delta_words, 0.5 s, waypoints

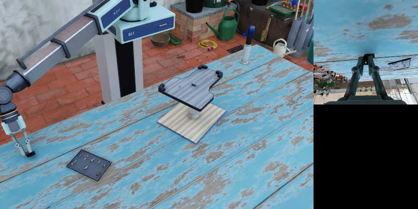R -510 834 707, 30 86 -41, 84 -4 54, 12. Base. Camera 878, 0 65 76, 100 0 0

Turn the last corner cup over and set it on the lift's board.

R left 4 down 9 away 6 tipnear 17 cw 3 tipright 8 close 12
